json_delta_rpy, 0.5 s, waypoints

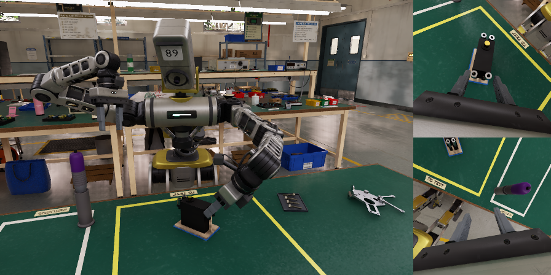R 306 -230 1029, 24 1 -97, 72 -67 18, 52. L 523 76 842, -42 -49 -76, -77 64 0, 52. Base. Camera 1174 -16 1234, -95 10 -28, 11 99 -1

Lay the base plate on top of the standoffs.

{"right": {"position": {"x": 0.3, "y": -0.1, "z": -0.3}}, "left": {"position": {"x": -1.9, "y": 2.7, "z": 0.0}, "rotation": {"roll": 0.0, "pitch": 0.0, "yaw": -0.1}}}
